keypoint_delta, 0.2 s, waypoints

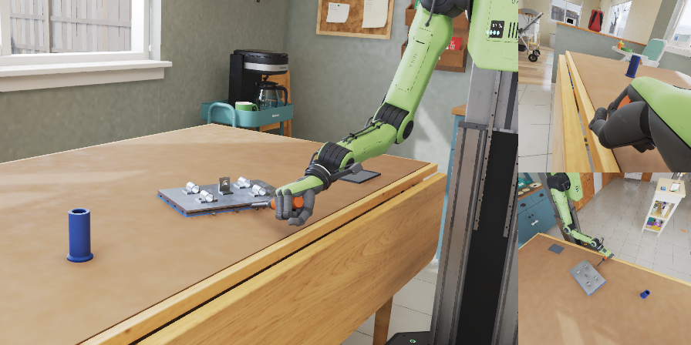R 94 449 1247, -10 87 -49, -86 -32 -40, 0, tips 35 64 102, 20 38 68, 6 37 67, -10 34 61. Base. Camera 466, 1 25 97, 100 -5 0

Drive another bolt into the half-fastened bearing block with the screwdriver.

R510486502501501501501501501t499501500i502509490m499509490r500508493 B500500501
